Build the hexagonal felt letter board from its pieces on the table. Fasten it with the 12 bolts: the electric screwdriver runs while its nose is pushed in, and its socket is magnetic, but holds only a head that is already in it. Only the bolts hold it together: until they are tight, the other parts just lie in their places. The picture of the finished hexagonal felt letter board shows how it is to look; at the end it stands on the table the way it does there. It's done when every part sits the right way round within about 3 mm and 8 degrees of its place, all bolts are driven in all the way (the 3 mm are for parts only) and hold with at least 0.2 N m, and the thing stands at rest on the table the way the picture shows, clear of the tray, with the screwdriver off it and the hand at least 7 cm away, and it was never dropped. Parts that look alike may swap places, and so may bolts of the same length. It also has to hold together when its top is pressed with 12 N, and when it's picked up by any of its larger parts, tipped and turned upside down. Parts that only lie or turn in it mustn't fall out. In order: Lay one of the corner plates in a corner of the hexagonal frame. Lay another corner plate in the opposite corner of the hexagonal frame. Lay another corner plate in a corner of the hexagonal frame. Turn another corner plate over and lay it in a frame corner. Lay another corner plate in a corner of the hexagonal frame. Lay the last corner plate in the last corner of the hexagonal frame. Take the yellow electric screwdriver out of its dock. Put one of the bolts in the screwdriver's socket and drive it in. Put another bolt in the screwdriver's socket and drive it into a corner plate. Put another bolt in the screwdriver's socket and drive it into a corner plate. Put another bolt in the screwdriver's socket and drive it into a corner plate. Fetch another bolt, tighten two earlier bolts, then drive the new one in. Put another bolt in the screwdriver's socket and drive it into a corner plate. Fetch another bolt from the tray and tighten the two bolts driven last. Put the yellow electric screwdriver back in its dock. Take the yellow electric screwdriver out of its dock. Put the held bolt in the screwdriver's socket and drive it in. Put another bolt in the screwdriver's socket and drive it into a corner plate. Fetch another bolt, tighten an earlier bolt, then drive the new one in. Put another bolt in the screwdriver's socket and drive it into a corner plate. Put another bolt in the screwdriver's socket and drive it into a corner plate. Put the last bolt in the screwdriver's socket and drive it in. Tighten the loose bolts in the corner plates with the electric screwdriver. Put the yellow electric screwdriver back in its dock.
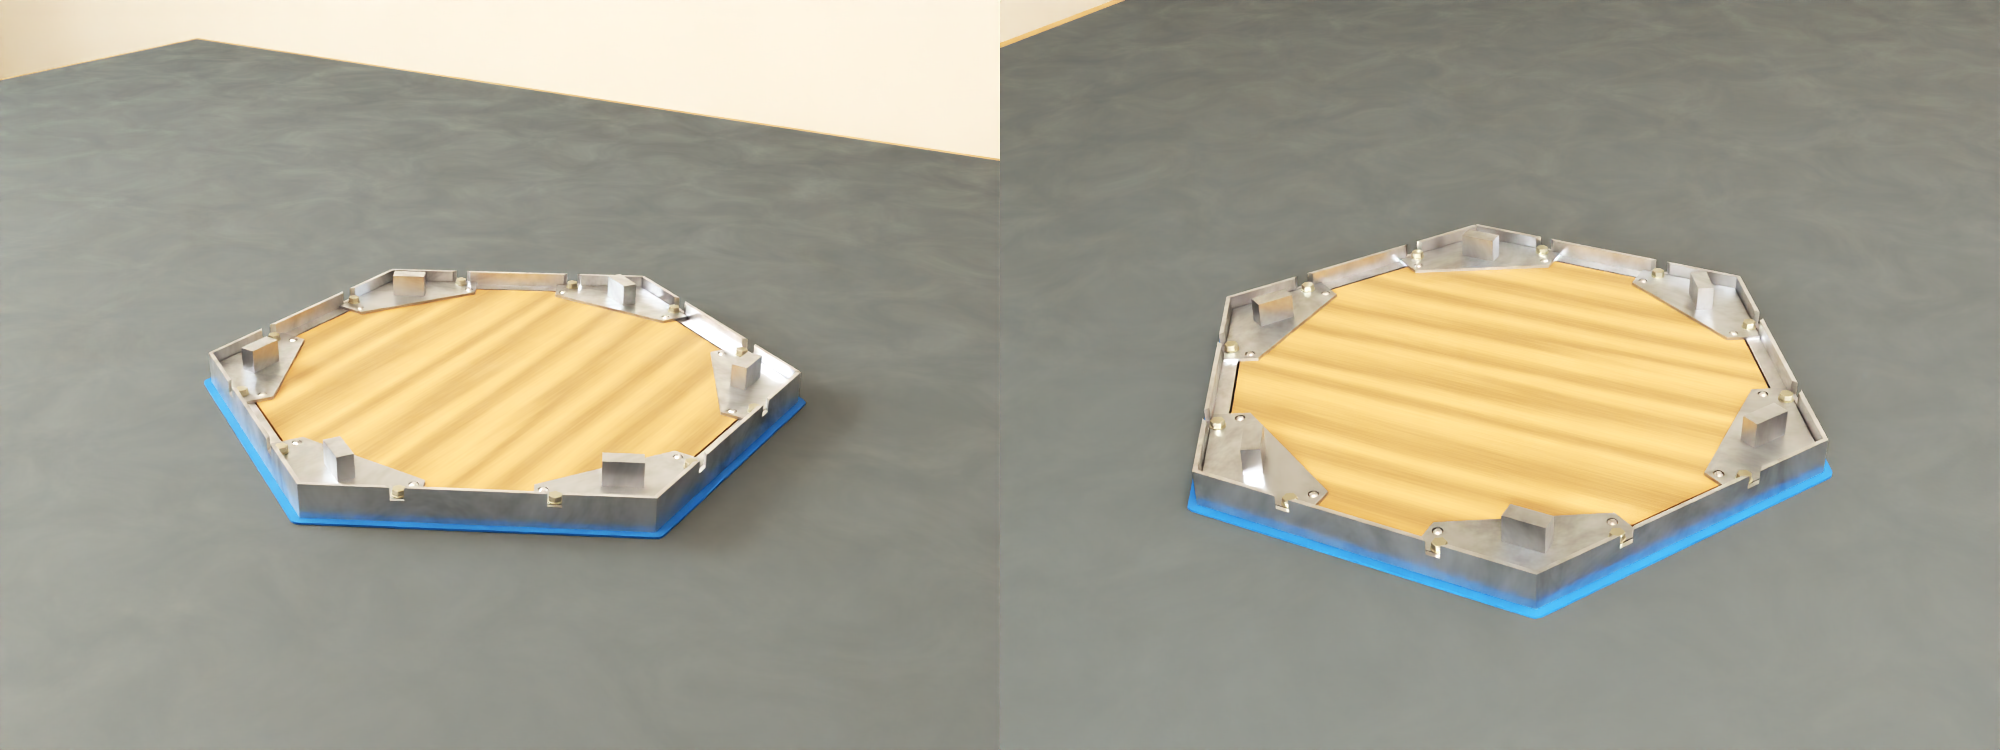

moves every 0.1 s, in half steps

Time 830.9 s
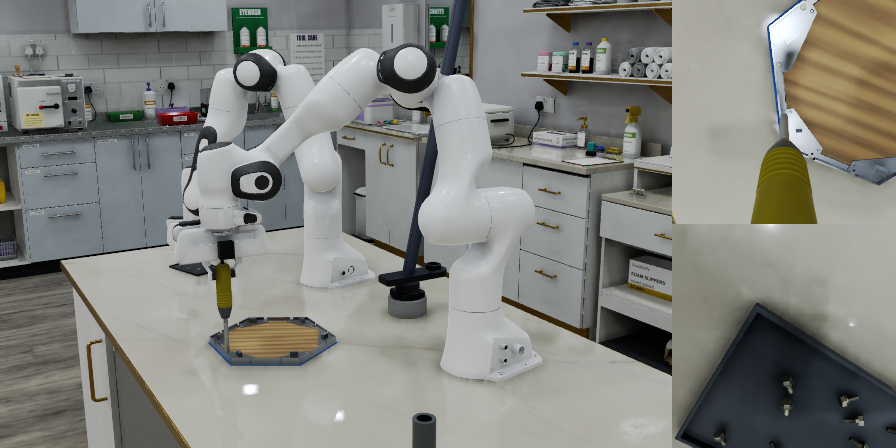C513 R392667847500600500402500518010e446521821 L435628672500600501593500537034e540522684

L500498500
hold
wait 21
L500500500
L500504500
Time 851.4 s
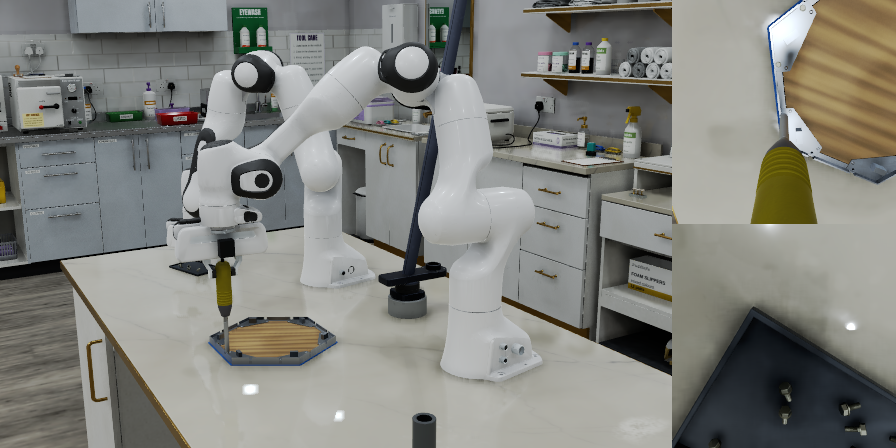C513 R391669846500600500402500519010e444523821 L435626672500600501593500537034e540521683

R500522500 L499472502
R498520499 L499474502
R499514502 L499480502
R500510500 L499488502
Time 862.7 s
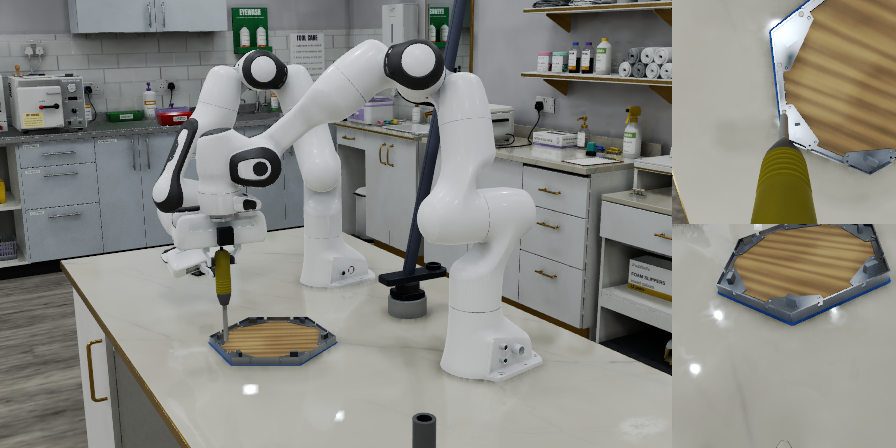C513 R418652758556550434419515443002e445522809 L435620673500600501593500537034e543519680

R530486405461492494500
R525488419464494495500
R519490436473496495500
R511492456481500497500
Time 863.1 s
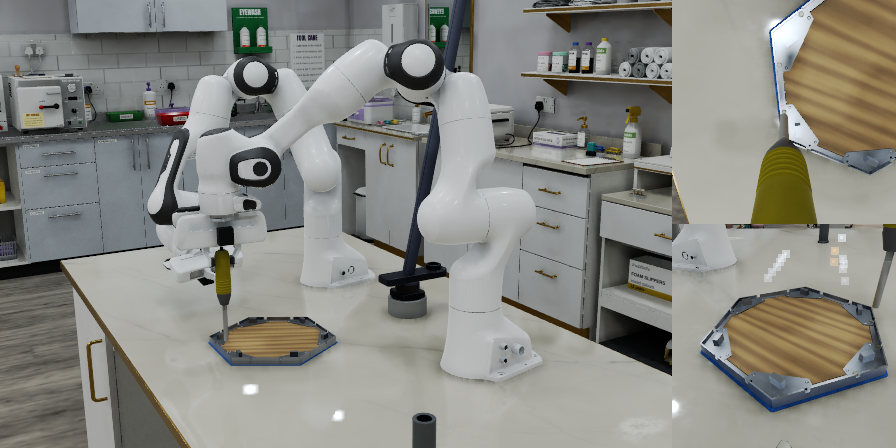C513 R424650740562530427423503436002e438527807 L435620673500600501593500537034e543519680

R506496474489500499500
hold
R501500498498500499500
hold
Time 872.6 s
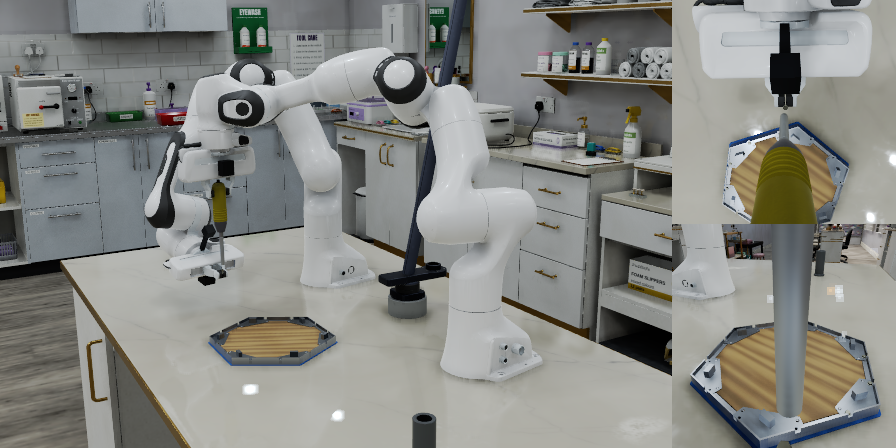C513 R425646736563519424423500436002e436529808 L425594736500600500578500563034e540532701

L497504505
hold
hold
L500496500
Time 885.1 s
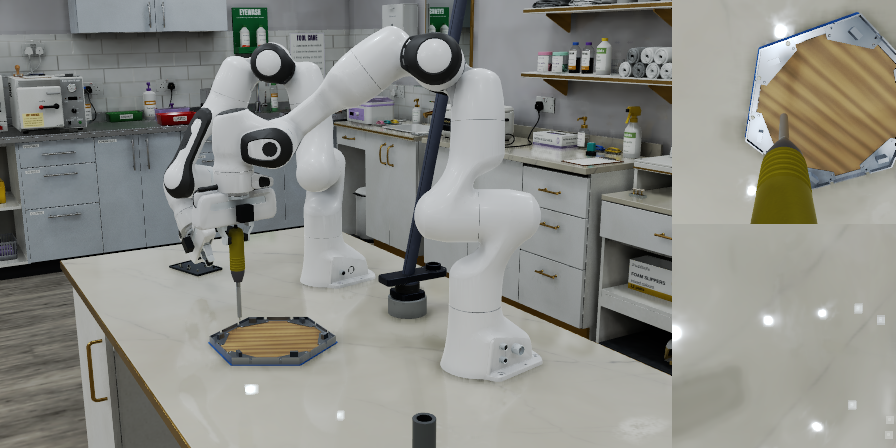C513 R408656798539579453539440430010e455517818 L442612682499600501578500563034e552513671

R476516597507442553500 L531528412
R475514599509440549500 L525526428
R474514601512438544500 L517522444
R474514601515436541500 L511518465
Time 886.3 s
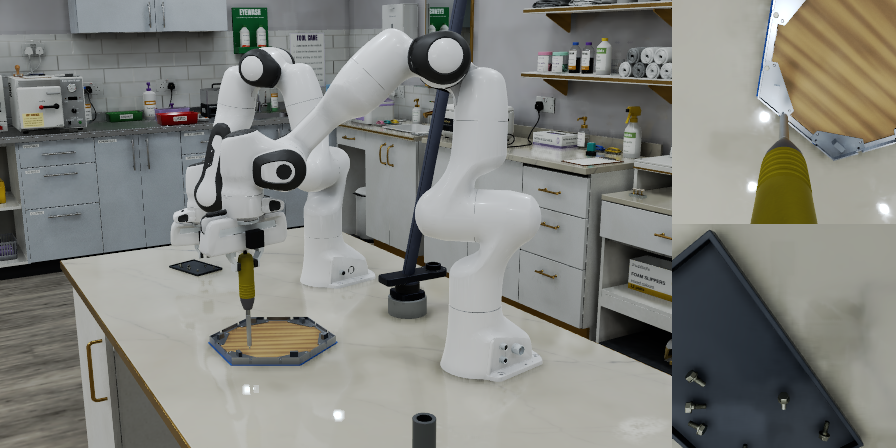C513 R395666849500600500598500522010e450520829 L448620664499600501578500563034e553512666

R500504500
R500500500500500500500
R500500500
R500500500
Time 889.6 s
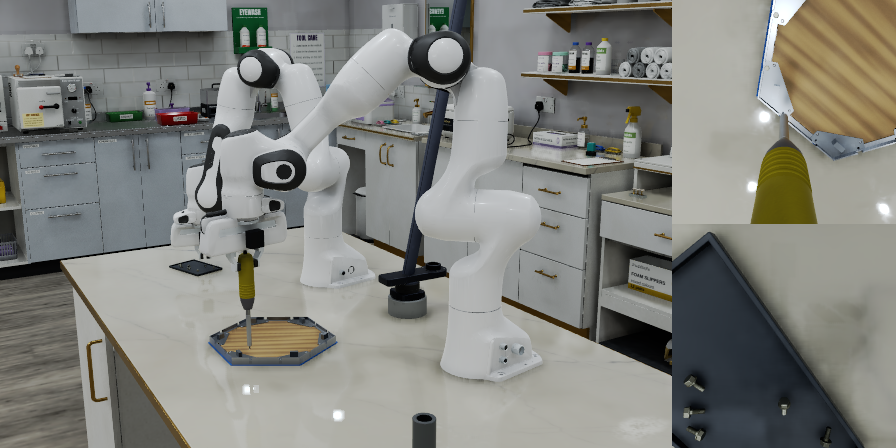C513 R395666849500600500598500522010e450520829 L448620664499600501578500563034e553512666

hold
hold
hold
hold
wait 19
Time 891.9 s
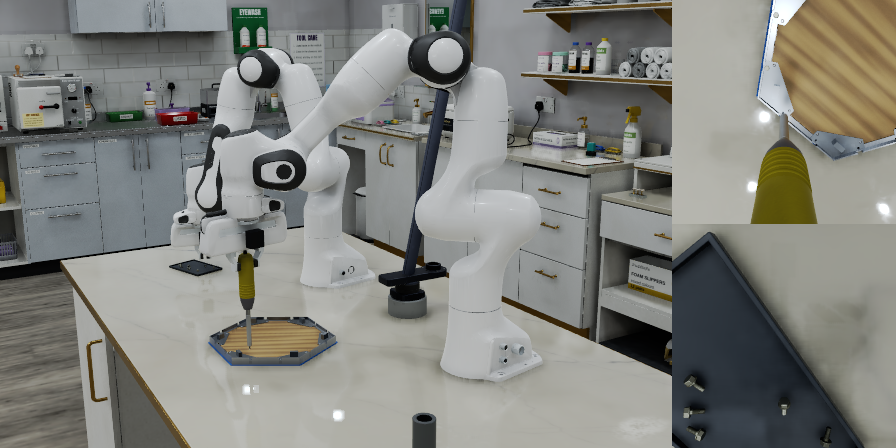C513 R395666849500600500598500522010e450520829 L448620664499600501578500563034e553512666

hold
hold
hold
hold
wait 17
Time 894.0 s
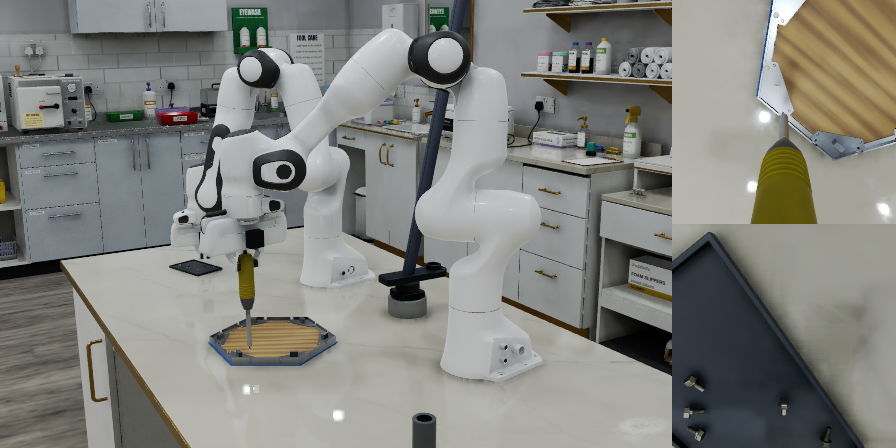C513 R395666849500600500598500522010e450520829 L448620664499600501578500563034e553512666

hold
hold
hold
hold
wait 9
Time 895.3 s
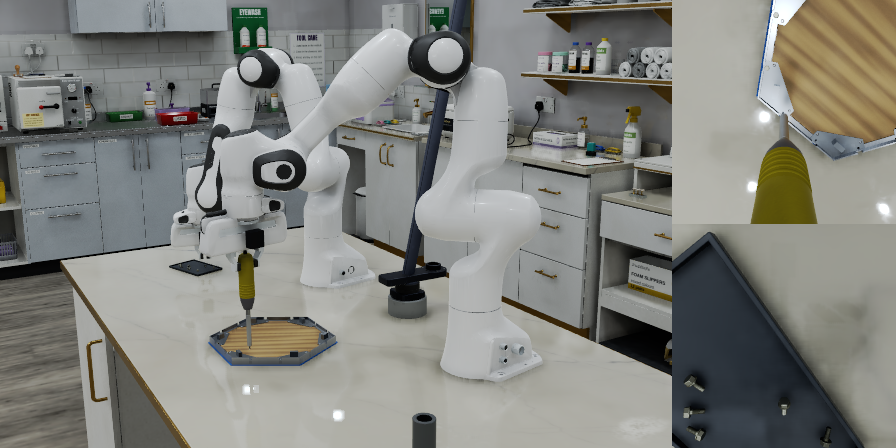C513 R395666849500600500598500522010e450520829 L448620664499600501578500563034e553512666

hold
hold
hold
hold
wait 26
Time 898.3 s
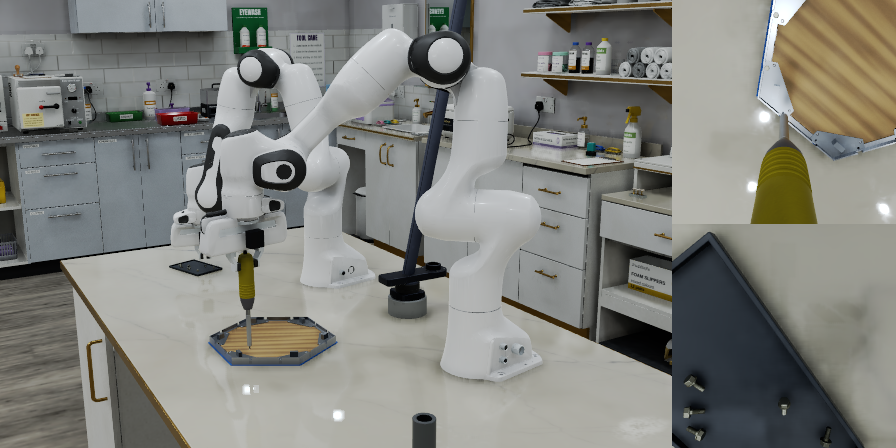C513 R395666849500600500598500522010e450520829 L448620664499600501578500563034e553512666

hold
hold
hold
hold
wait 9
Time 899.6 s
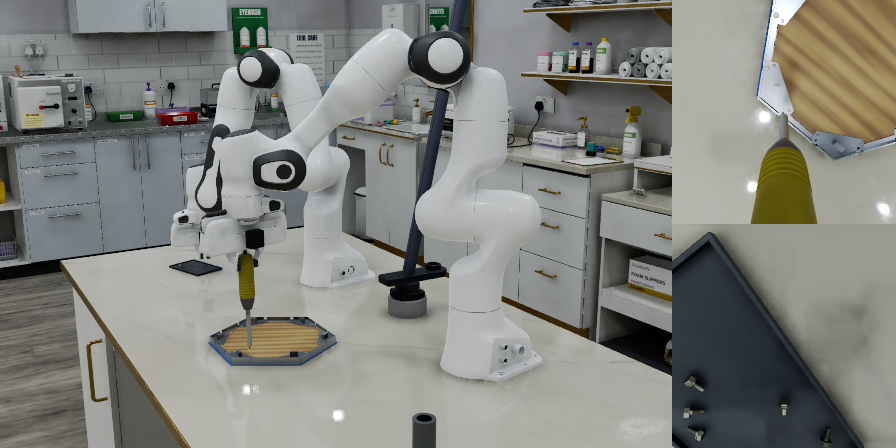C513 R395666849500600500598500522010e450520829 L448620664499600501578500563034e553512666

hold
hold
hold
hold
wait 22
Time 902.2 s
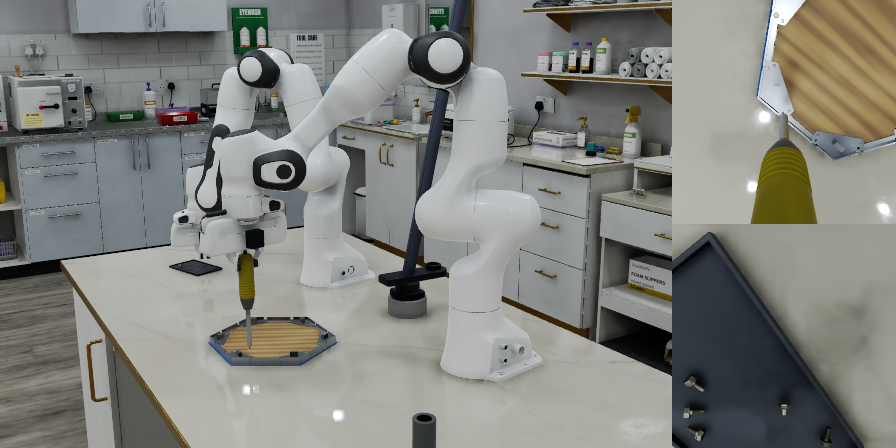C513 R395666849500600500598500522010e450520829 L448620664499600501578500563034e553512666

hold
hold
hold
hold
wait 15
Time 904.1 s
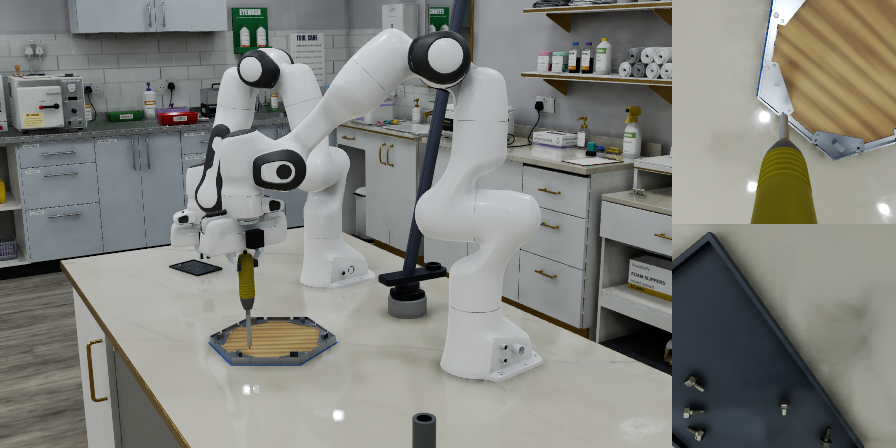C513 R395666849500600500598500522010e450520829 L448620664499600501578500563034e553512666

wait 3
L500500500
R500504500 L502506496
R500508500 L504512493
R500516500 L501516494
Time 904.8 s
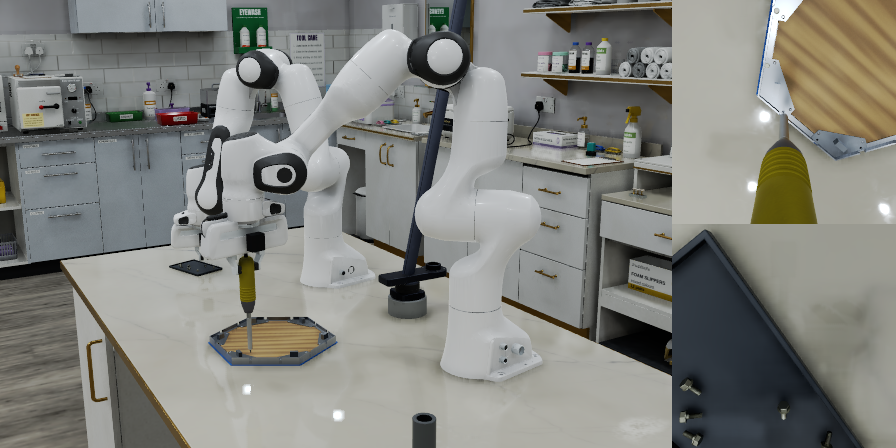C513 R395668849500600500598500522010e449521829 L449622663499600501578500563034e553512664

R500522500500498500500 L499516497
R502524501 L500512500
R500520500 L499508502
R500514500 L499506502
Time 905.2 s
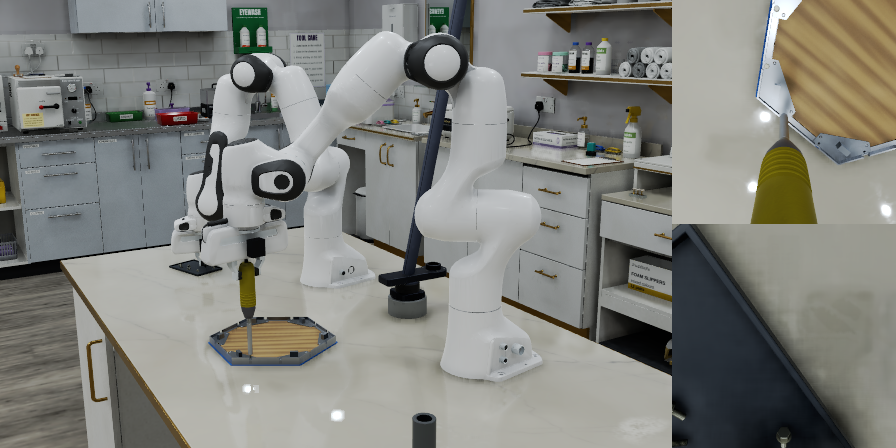C513 R395672849500600500597500522010e445524831 L449625663499600501578500563034e550512656

R501510498
R500506500 L500502500
R500504500
R500502500 L498502499
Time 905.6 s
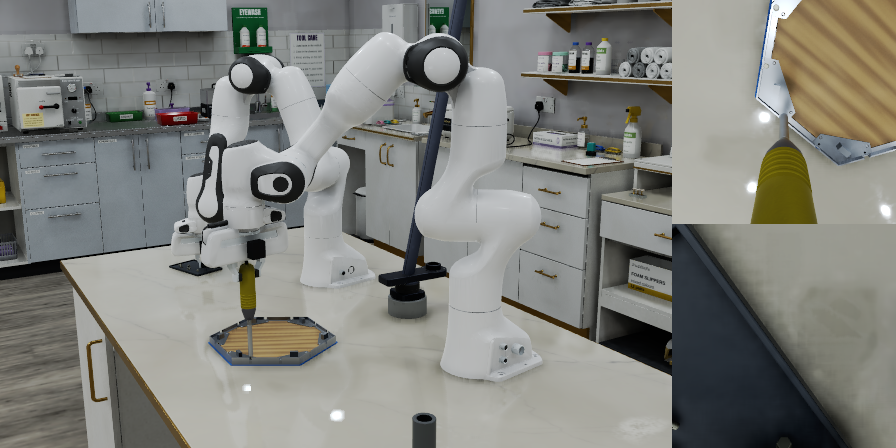C513 R395673849500600500597500522010e443525831 L449626663499600501578500563034e550512653

R500502500
L500500500
L500500500
R500500500 L498502499
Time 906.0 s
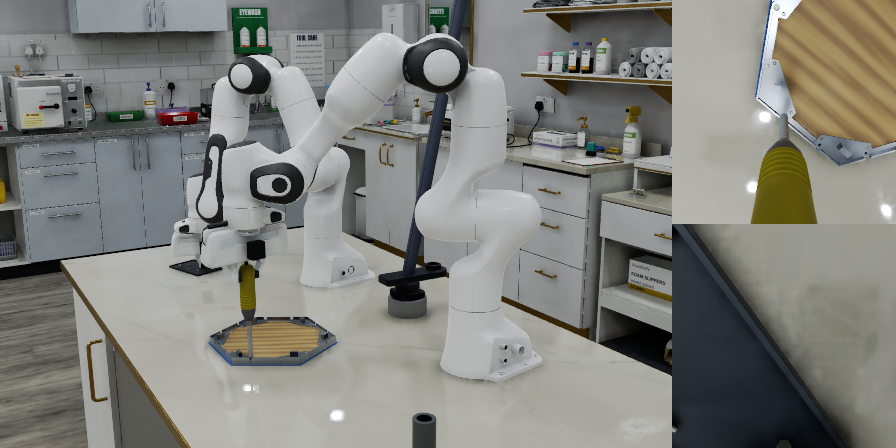C513 R395674849500600500597500522010e443525831 L449626663499600501578500563034e549513651

hold
L500502500
L499502502
hold
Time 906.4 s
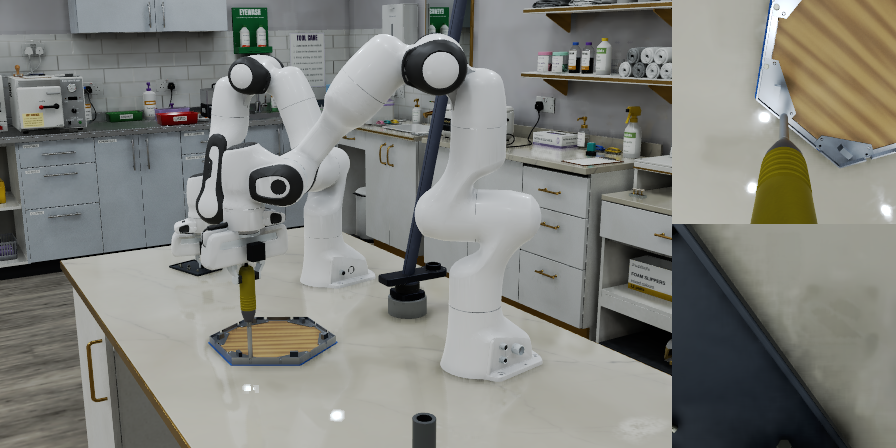C513 R395674849500600500597500522010e443525831 L449627663499600501578500563034e549513649

hold
hold
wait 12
R500500500500500500491
hold
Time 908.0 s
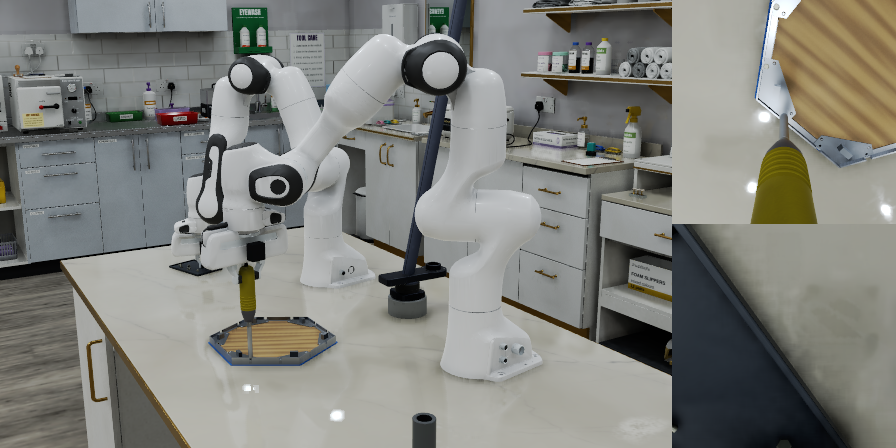C513 R395674849500600500597500522010e443525831 L449627663499600501578500563034e548513649

hold
hold
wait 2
R500498500
R500494500
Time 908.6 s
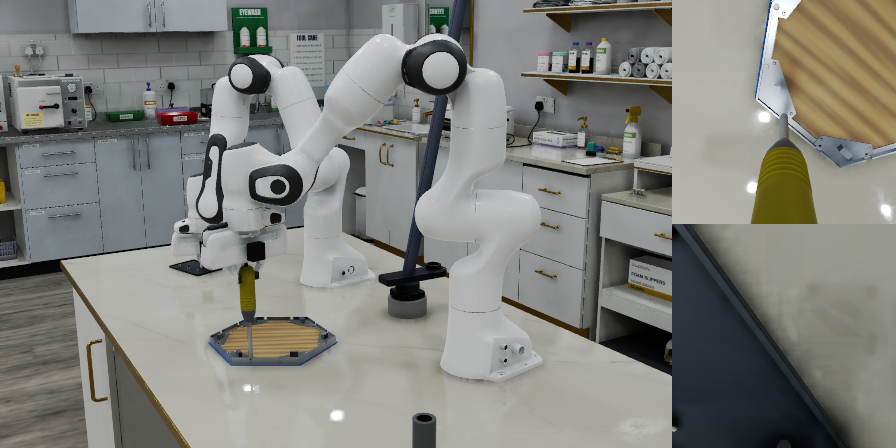C513 R395673849500600500597500522002e443525831 L449627663499600501578500563034e548513649

R500490500
R500488500
R500488500
R500490500
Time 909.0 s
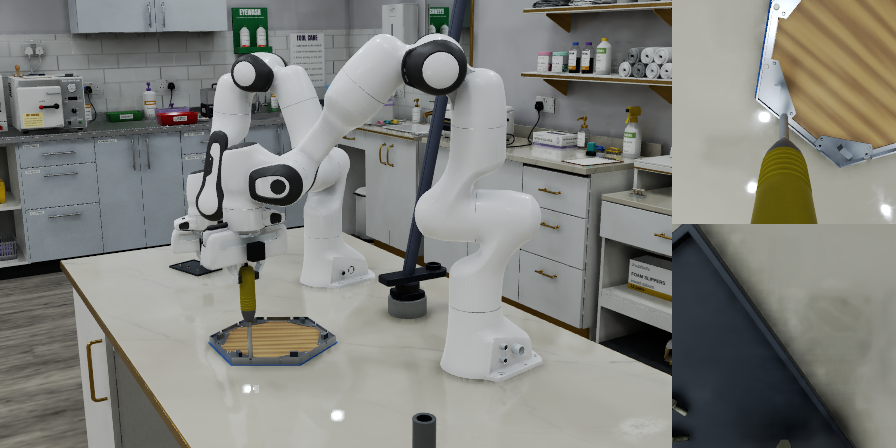C513 R395671849500600500597500522002e445524831 L449627663499600501578500563034e548513649

R500492500
hold
hold
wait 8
R500496500 L500502500
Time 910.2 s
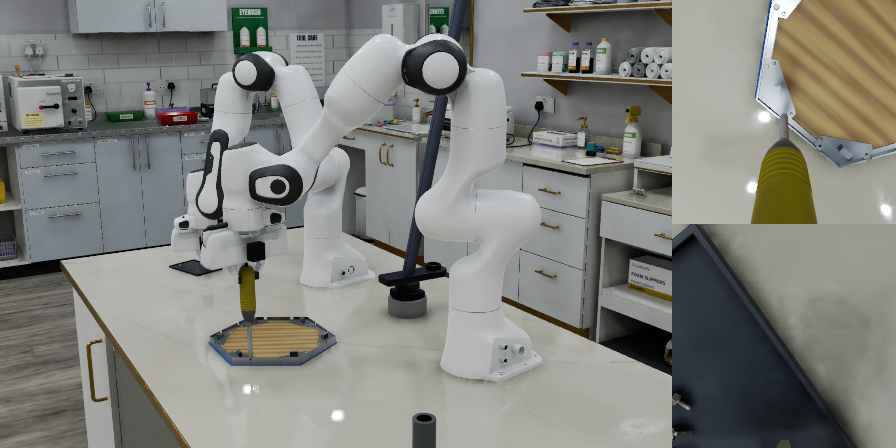C513 R395670849500600500597500522002e446523830 L449627663499600501578500563034e548513649

R501492498 L498506499
R501486489496508498500 L498508499
R505480476492520494500 L500512500
R511476456488534487500
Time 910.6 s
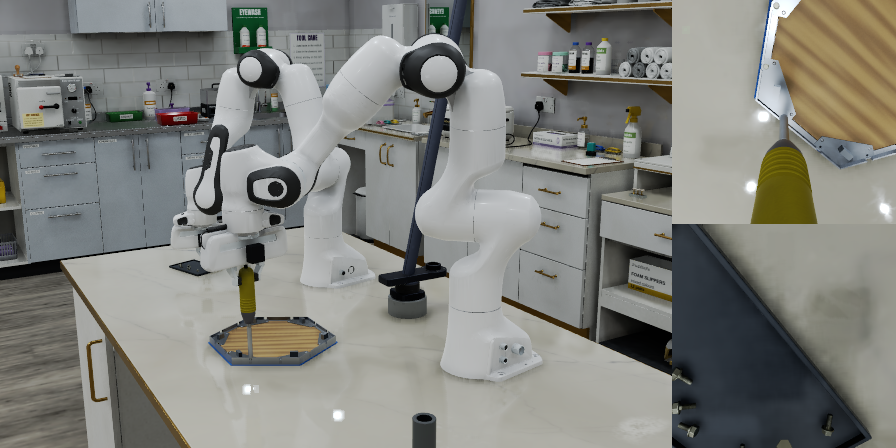C513 R396667845503600496599497512002e449521829 L449628663500600501578499563034e547514646

R515478434485546481500
R521482414484556474500
R524484403482564469500
R525484396484566465500
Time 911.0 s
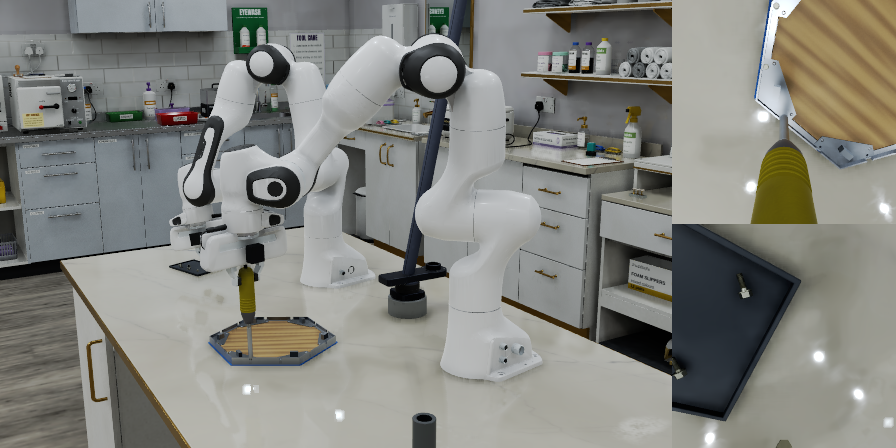C513 R400663827517596480592477469002e454517823 L449628663500600501578499563034e547514645

R526486395486564462500 L502508501
R528486395488562458500
R530484396491560455500
R528484395495558453500
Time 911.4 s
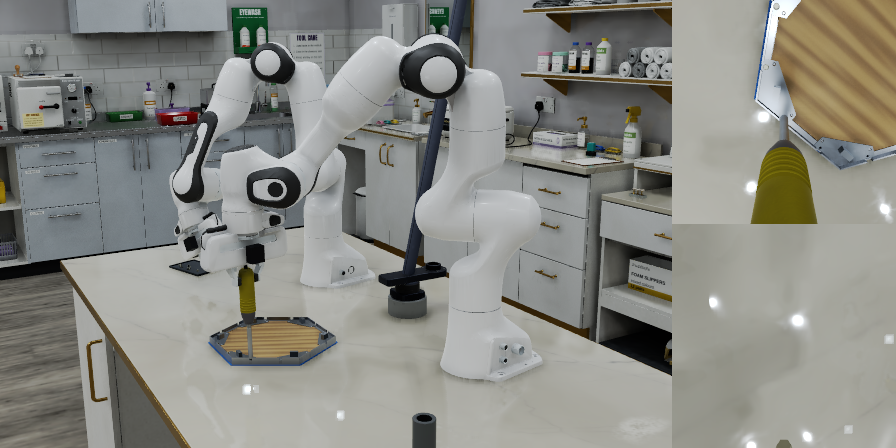C513 R406660804533587462556450434002e455517818 L449628663500600501578499563034e547514645

R528486395496558451500
R529488398497556447500 L502508501
R531486399499552444500
R529484398502548443500
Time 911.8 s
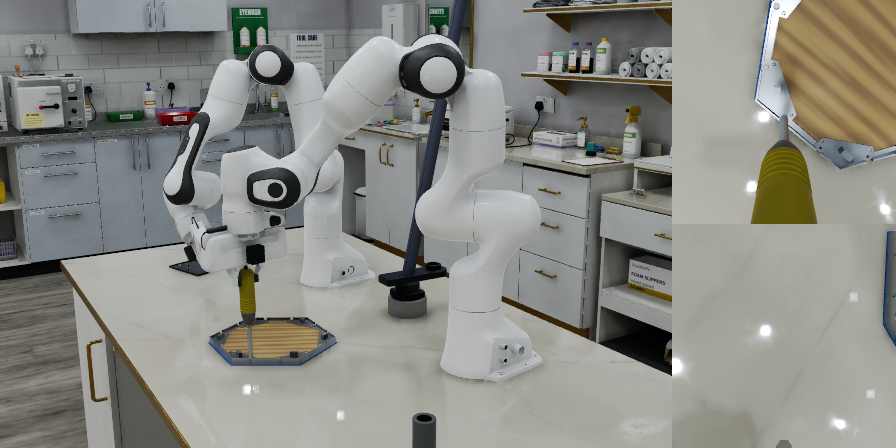C513 R413657782545571446502439421002e452518815 L449628663500600501578500563034e547514645

R527484397504546439500e471514495 L501506498
R527484397505542436500
R526484399508540435500
R526482399510536436500
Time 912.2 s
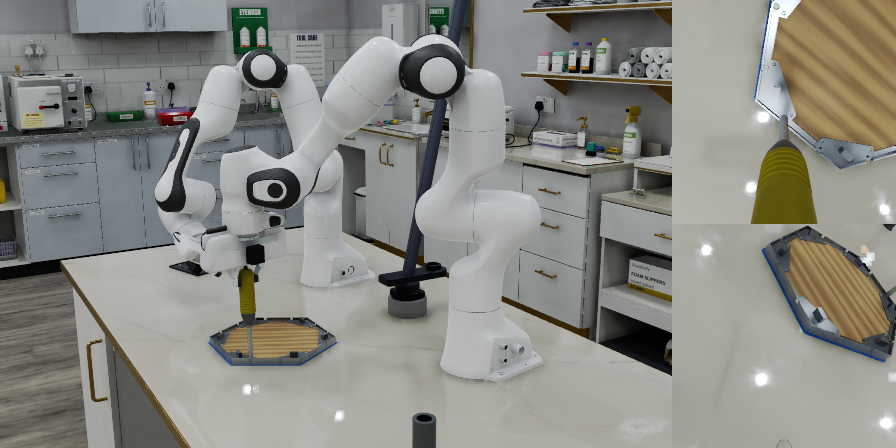C513 R419653759556551434451456425002e446521812 L449628663500600501578499563034e547514645

R526482399511532434500 L503508499
R526486408510526436500
R523488420509522442500 L502506501499500502500
R517490439506516456500 L502506501
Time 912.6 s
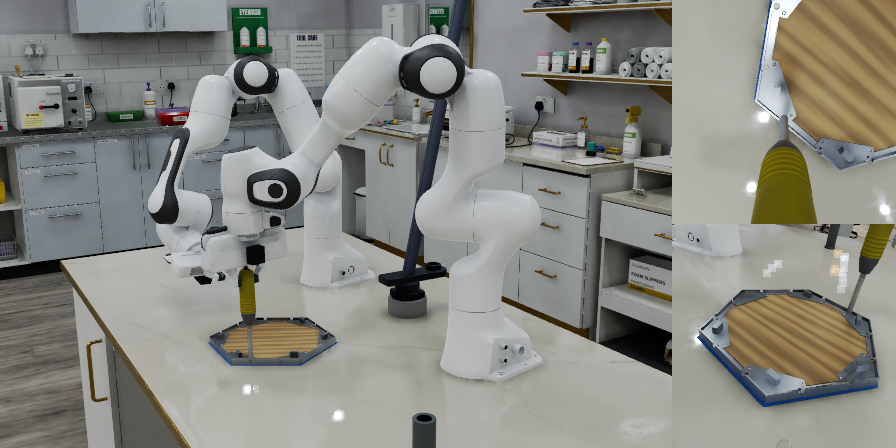C513 R424650740561530427425491434002e438526809 L449629663500600501578500563034e547514645

R511494461505510471500
R505498480503504486500 L501504498
L501500498
L503498499
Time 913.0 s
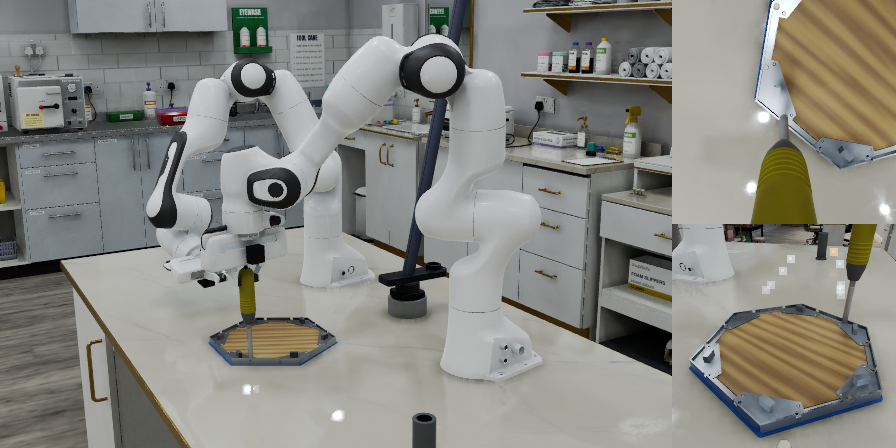C513 R425649737562526426423500436002e436528807 L449628663500600501578499563034e547514645

R500502500 L502498501
hold
L500500500
hold
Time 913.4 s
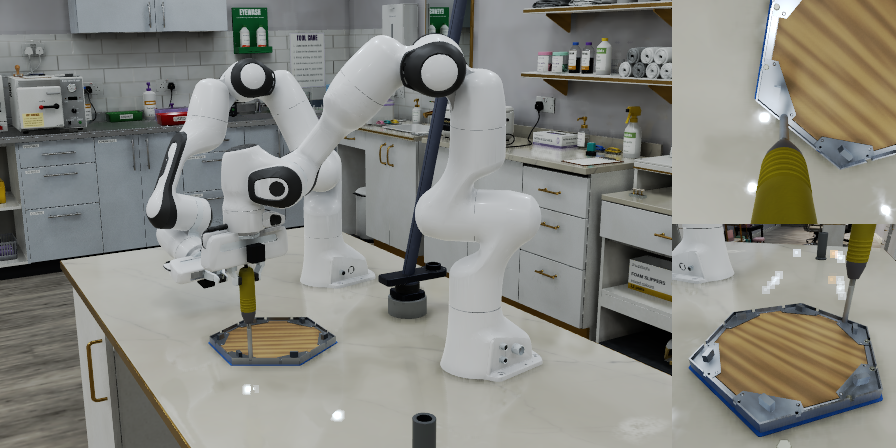C513 R425649737562526426423500436002e436529807 L449628663499600501578500563034e548513647

hold
hold
hold
hold
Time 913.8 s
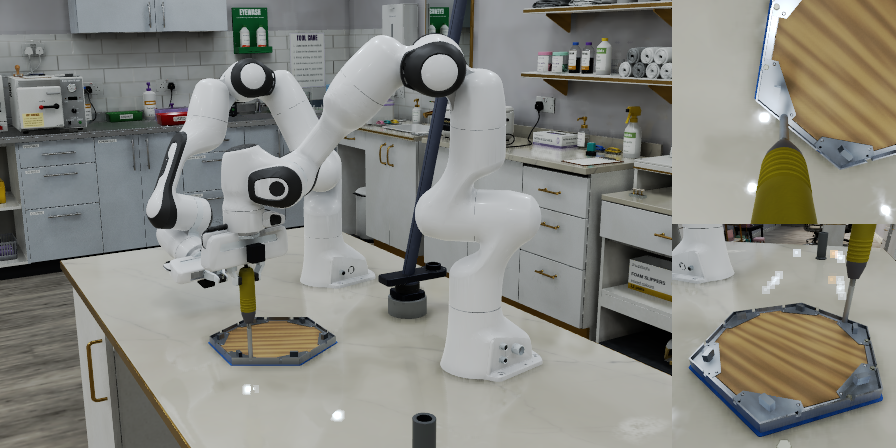C513 R425649737562526426423500436002e436529807 L449628663499600501578500563034e548513647

hold
hold
hold
hold
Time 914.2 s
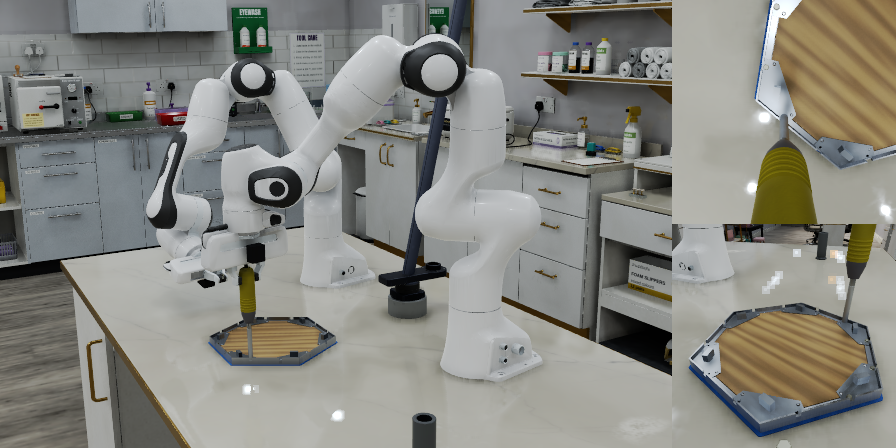C513 R425649737562526426423500436002e436529807 L449628663499600501578500563034e548513647

hold
hold
hold
hold
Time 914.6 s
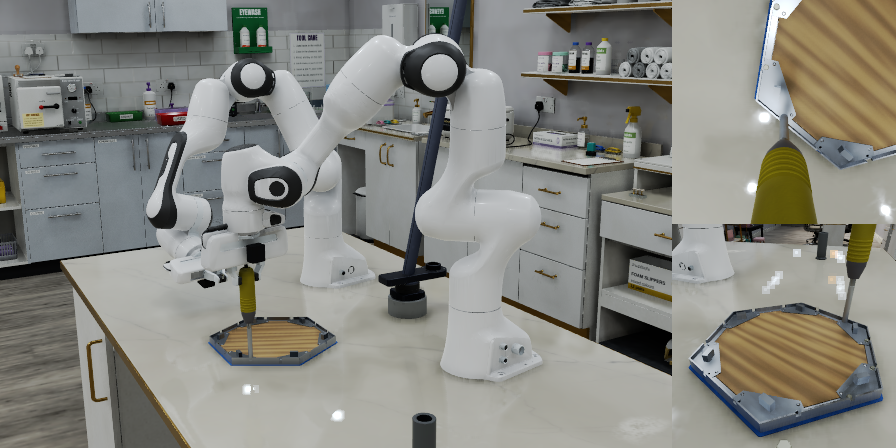C513 R425649737562526426423500436002e436529807 L449628663499600501578500563034e548513647

hold
hold
hold
hold
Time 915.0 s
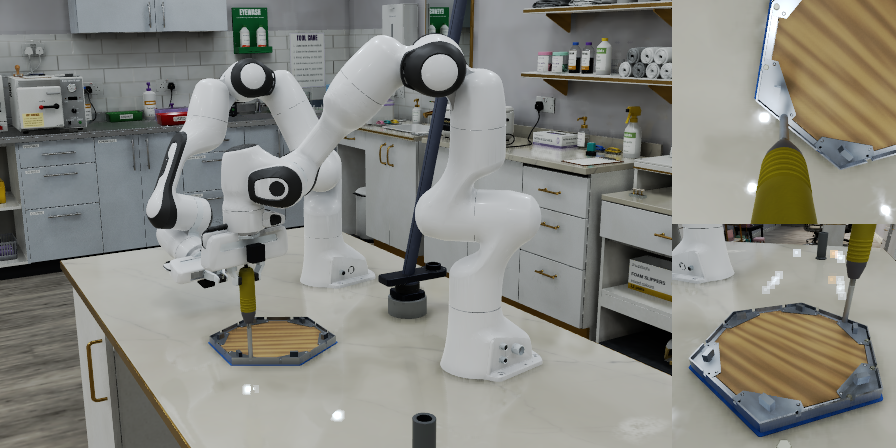C513 R425649737562526426423500436002e436529807 L449628663499600501578500563034e548513647

hold
hold
hold
L500502500
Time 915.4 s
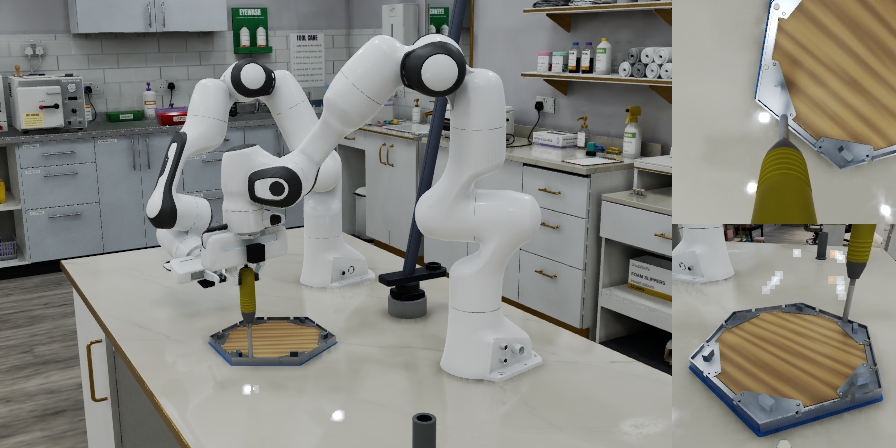C513 R425649737562526426423500436002e436529807 L449628663499600501578500563034e548513647

L500504500
L500506500
L500510500
L500510500
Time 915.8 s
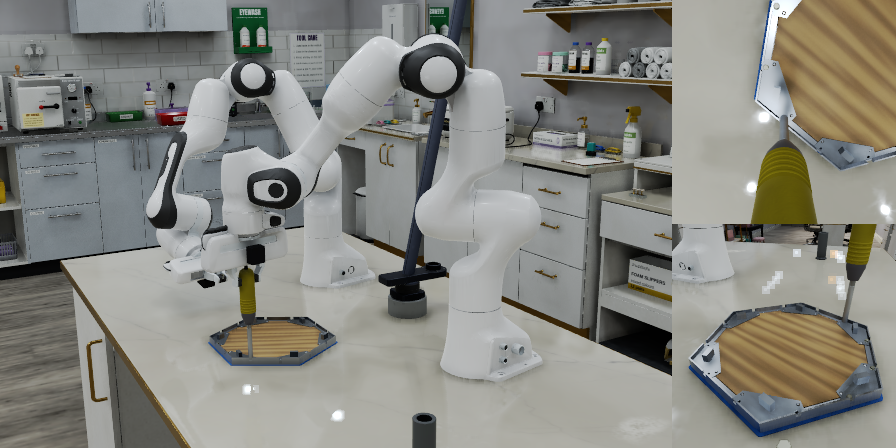C513 R425649737562526426423500436002e436529807 L449629663500600501578500563034e547514645

L500504500
L500498500
L500496500
L501496498
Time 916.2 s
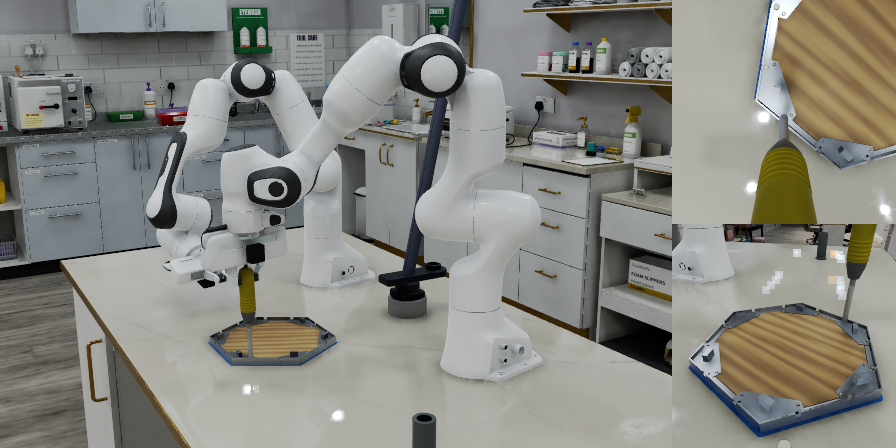C513 R425649737562526426423500436002e436529807 L449628663500600501578500563034e547513646

hold
hold
hold
hold
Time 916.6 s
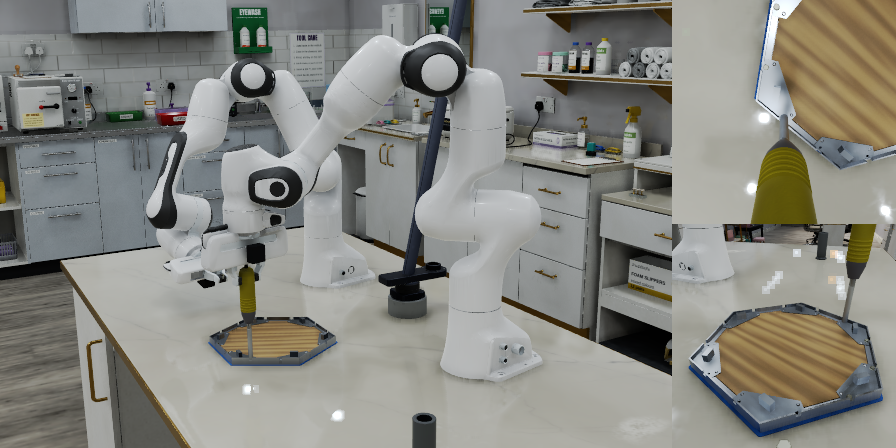C513 R425649737562526426423500436002e436529807 L449628663499600501578500563034e548513647

hold
hold
hold
hold
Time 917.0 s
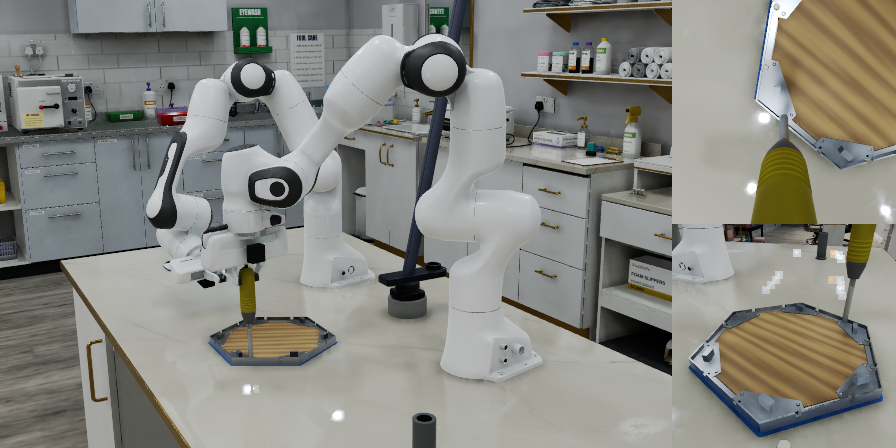C513 R425649737562526426423500436002e436529807 L449628663499600501578500563034e548513647

hold
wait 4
L500500500
L500504500
L500508500
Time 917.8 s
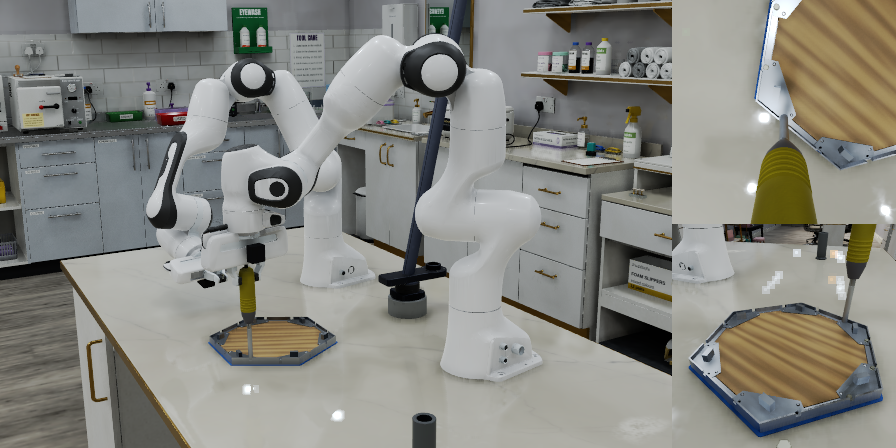C513 R425649737562526426423500436002e436529807 L449628663499600501578500563034e548513647

L500512500
L500508500
L500498500
L501494498
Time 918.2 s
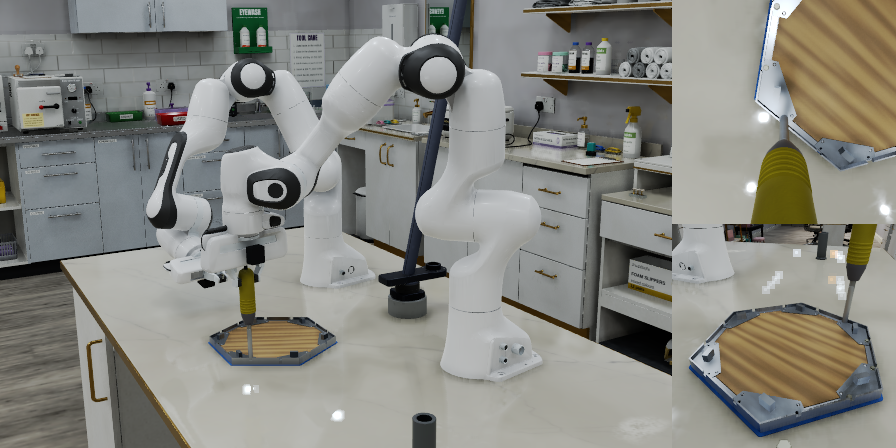C513 R425649737562526426423500436002e436529807 L449629663500600501578500563034e547514646

L500496500
hold
hold
hold
